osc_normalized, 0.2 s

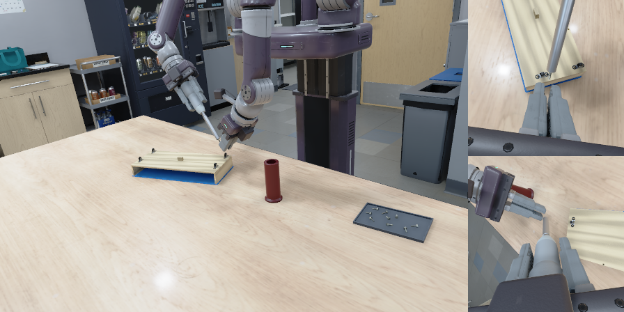R 432 -53 235, 0 64 -76, 59 -62 -52, 35. L 433 63 126, 0 -65 -76, -100 0 0, 7. Base. Camera 1031 804 487, -59 -70 -39, -73 67 -10

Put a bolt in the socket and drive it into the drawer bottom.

[-0.007, -0.036, 0.036, -0.014, 0.004, -0.001, 1.00, -0.013, 0.079, 0.008, 0.008, 0.005, 0.007, 0.82, 0.000, 0.000, 0.000]
